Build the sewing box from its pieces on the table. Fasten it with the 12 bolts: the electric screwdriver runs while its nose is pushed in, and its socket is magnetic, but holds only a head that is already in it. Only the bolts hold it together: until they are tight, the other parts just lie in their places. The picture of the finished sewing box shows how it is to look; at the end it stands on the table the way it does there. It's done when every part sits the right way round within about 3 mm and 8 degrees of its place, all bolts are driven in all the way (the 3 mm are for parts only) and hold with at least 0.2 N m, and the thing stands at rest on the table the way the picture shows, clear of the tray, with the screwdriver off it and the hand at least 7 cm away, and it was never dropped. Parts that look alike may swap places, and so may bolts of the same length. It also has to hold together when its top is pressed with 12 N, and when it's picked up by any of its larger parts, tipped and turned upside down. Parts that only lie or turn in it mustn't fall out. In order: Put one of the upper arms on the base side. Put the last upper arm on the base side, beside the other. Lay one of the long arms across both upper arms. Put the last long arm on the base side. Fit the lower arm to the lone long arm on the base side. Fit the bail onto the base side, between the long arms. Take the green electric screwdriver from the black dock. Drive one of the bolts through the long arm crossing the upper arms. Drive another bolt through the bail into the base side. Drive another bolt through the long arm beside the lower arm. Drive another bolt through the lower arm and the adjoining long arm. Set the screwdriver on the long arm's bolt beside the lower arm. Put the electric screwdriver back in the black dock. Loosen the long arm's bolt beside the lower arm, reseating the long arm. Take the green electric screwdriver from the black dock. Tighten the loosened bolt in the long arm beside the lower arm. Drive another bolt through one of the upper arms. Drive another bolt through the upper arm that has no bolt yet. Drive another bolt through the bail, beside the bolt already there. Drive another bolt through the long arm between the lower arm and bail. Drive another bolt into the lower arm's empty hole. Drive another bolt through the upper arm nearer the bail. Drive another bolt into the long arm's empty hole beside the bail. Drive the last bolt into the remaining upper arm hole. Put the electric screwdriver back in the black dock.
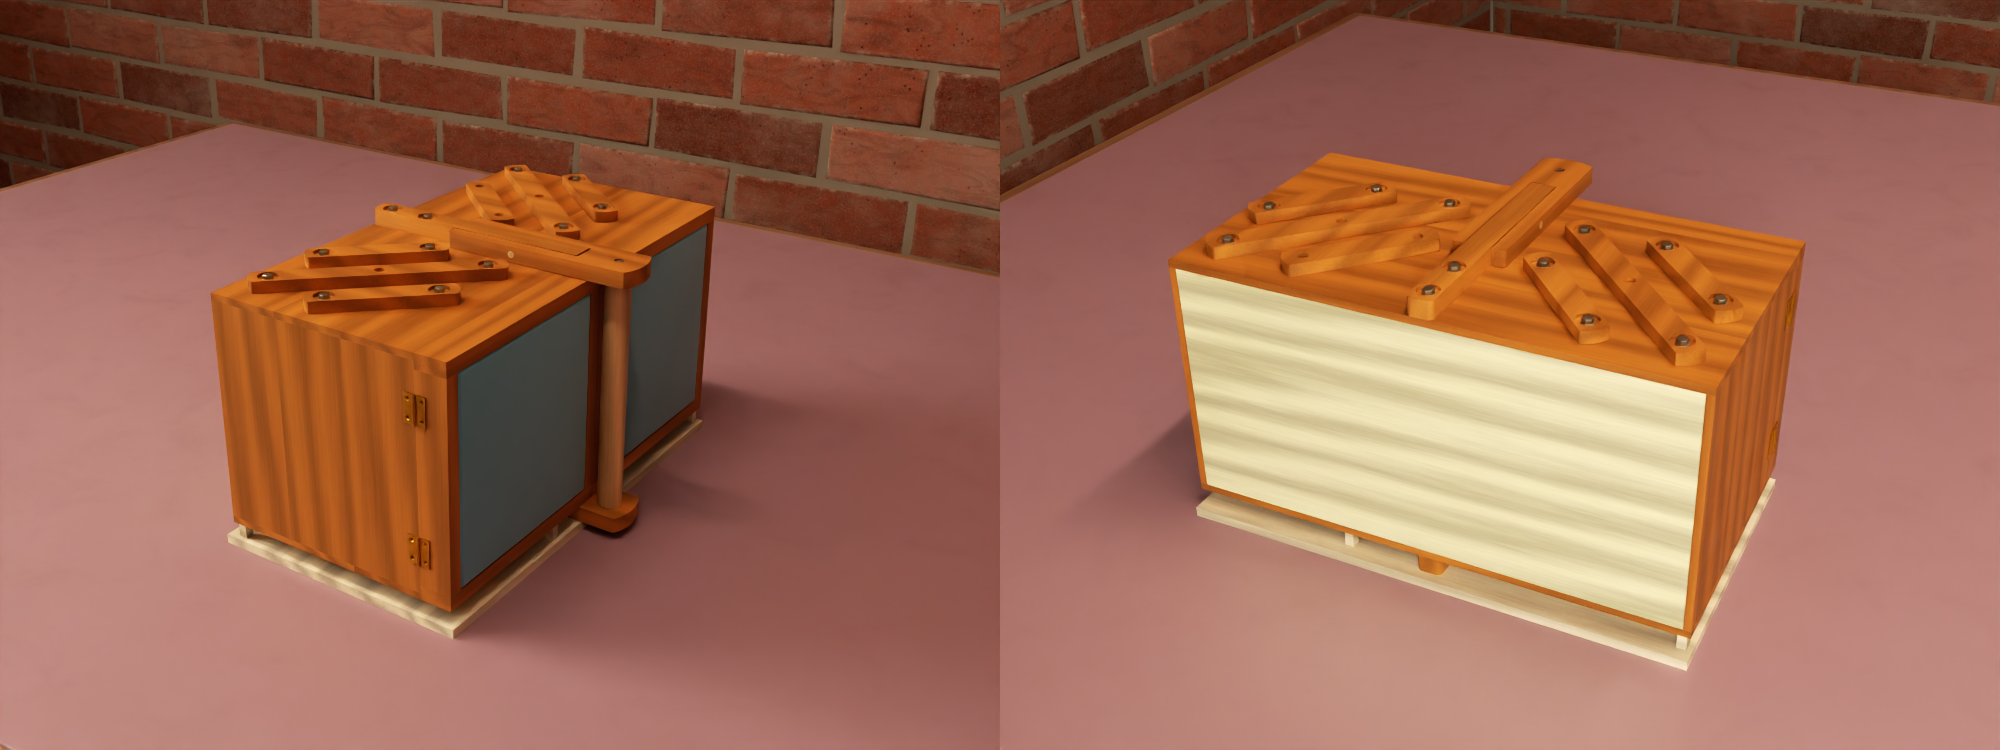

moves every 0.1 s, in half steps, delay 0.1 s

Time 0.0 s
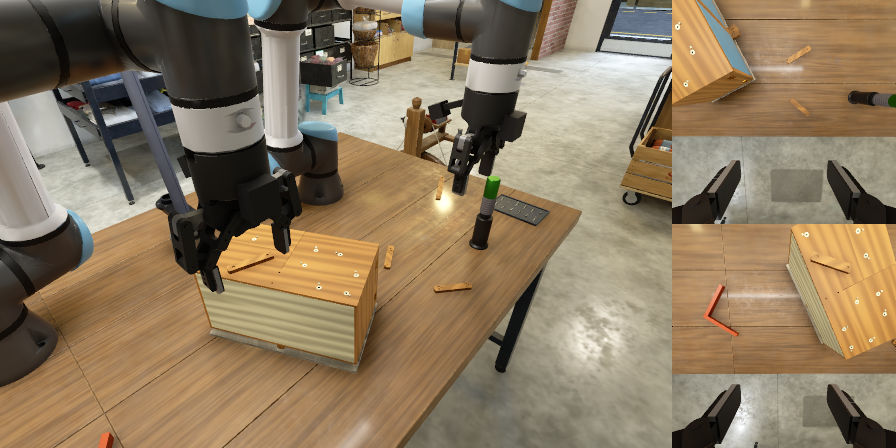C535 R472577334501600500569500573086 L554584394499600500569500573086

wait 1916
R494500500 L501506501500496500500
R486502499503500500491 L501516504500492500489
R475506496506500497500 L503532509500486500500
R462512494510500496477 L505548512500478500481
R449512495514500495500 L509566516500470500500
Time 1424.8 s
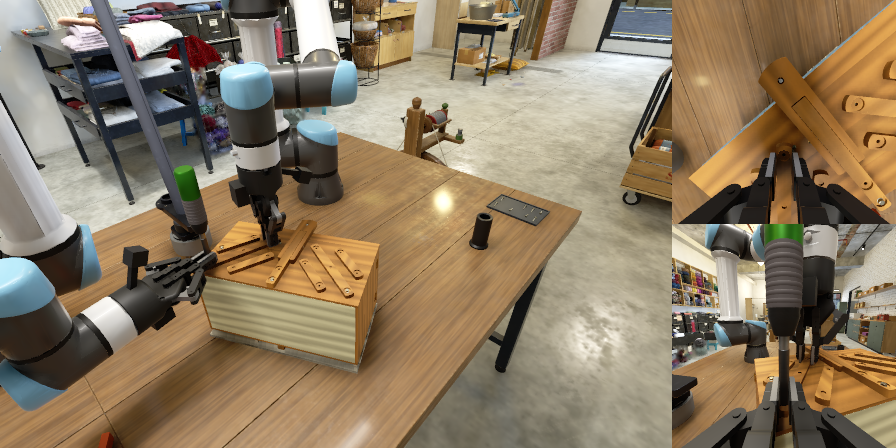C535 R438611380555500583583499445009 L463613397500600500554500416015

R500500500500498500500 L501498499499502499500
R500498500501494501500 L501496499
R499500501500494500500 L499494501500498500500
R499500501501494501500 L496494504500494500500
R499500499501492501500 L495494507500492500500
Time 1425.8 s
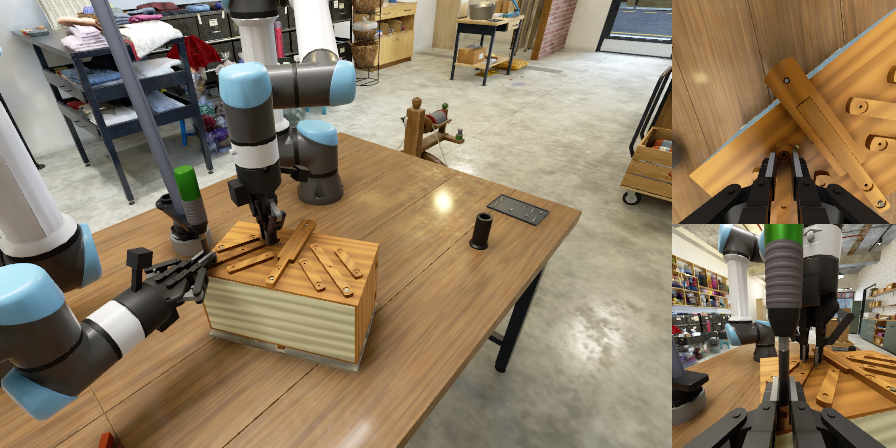C535 R437611380547500588588500453009 L462613398500600500557499418015

R500500500499494499500 L506502495500508500500
R500500500501494501500 L504500496500506500500
R500500500500494500500 L503498497
R500500500501494501500 L501494499
R500500500499494499500 L498494504500496500500
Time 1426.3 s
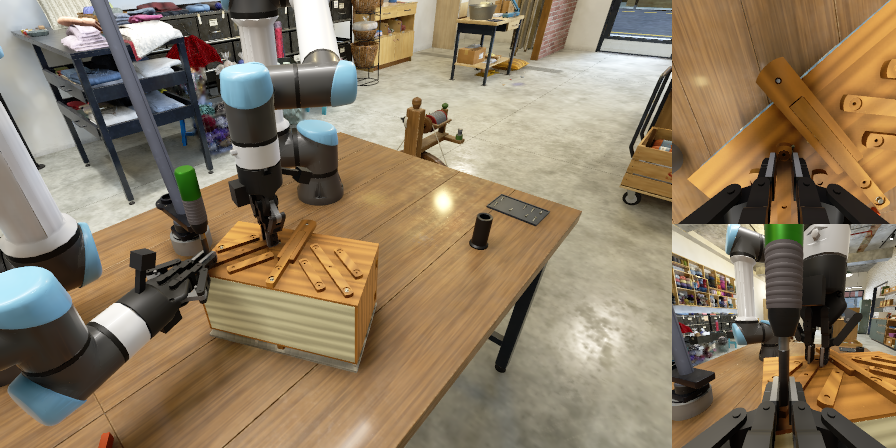C535 R438611380542500591591500458009 L463613397500600500554500416015

R500500500500494500500 L495494507500492500500
R500500500500494500500 L494494508501492499500
R500500500500496500500 L495494507501492499500
R501500499500496500500 L497498506
R501500499500494500500 L499500501501500501500
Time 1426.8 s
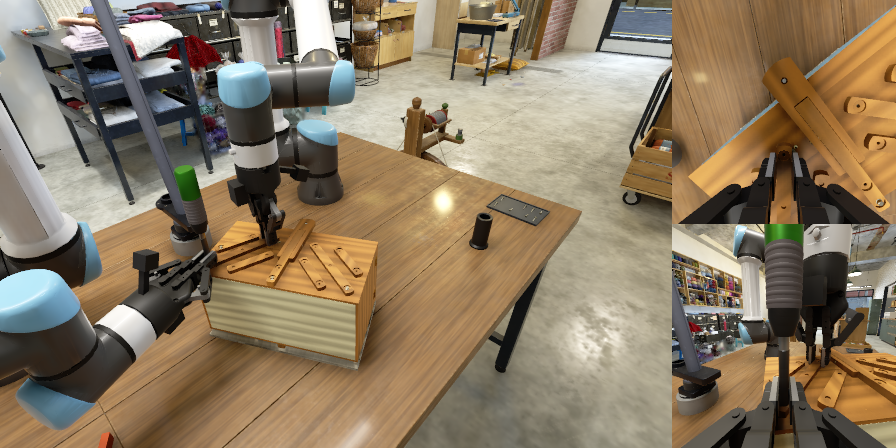C535 R437611380537500593593500463010 L462613398501600500558499419015

R501500499500494500500 L503500497501504501500
R500500500500496500500 L506500495500508500500
R500500500500496500500 L507500493500508500500
R500500500500494500500 L506500495500506500500
R500500500500494500500 L504498496
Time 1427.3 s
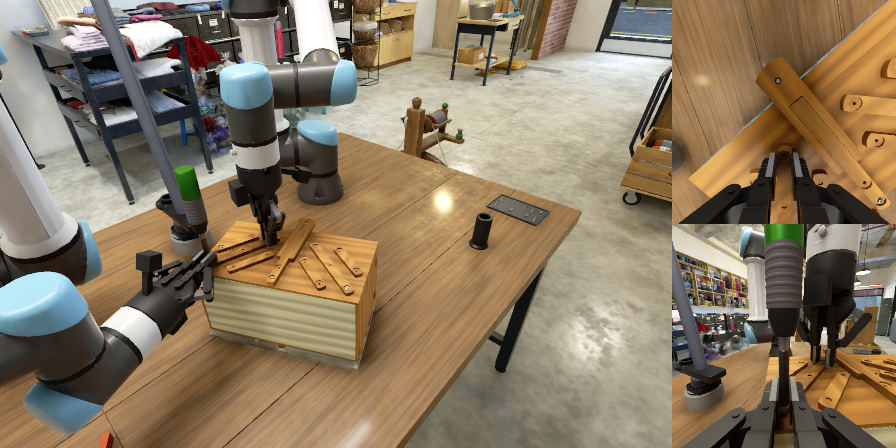C535 R437611380532500595595500468010 L463613398500600501555501416015

R500500500500494500500 L504496496
R500500500500494500500 L501494499499498499500
R501500499500494500500 L500494503499494499500
R501500499500494500500 L498494504499494499500
R501500499500494500500 L498496504500494500500
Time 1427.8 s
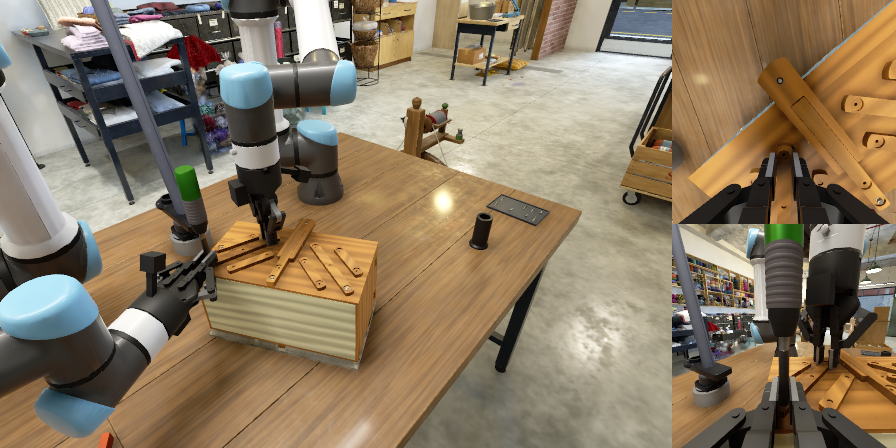C535 R438611380527500596596500473010 L462613398500600500556500417015

R501500499499494499500 L499498501
R501500499499494499500 L500500500
R501500499500494500500 L503502497501504499500
R501500499500494500500 L505502493501506499500
R501500499500494500500 L505502493500508500500
